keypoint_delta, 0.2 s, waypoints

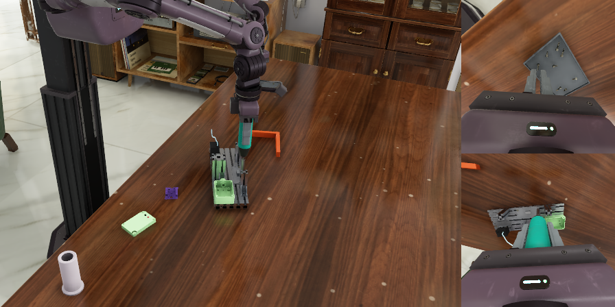R 70 688 1155, 0 100 0, 9 -1 -100, 36. L 131 833 1859, 0 100 0, 82 -1 57, 8. Base. Camera 873, 2 54 84, 100 -4 0

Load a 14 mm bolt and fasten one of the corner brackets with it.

R500500500499501490497501510 L500500500503499503496500497 B500500500
